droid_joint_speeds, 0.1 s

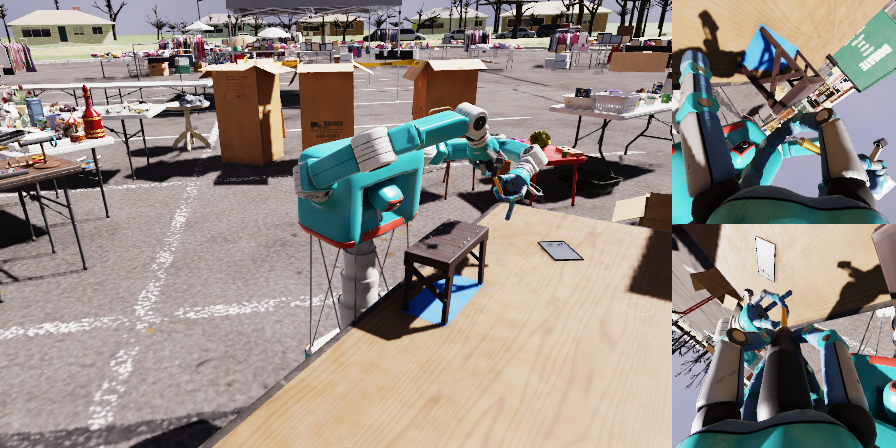R joints 116 37 -74 85 -53 57 57, 432 101 349, 0 66 -75, -96 -20 -17, 28, tips 0 -21 122, 21 0 123, 0 21 122, -20 0 122. L joints 54 80 -42 109 -38 58 27, 433 206 220, 0 -88 -47, 100 0 0, 0, tips 0 5 110, 90 0 114, 0 -6 110, -90 0 114. Torso joints 338. Base. Camera 1070 -1144 722, -67 64 -38, 70 71 -2

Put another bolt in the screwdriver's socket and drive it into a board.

[0.00, 0.00, 0.00, 0.00, 0.00, 0.00, 0.00, 0.90, 0.000, 0.000, 0.000, 0.000, 0.000, 0.000, 0.000, 0.000, 0.000, 0.000, 0.000, 0.000, 0.00, 0.00, 0.00, 0.00, 0.00, 0.00, 0.00, 1.00, 0.000, 0.000, 0.000, 0.000, 0.000, 0.000, 0.000, 0.000, 0.000, 0.000, 0.000, 0.000, 0.000, 0.000, 0.000, 0.00]
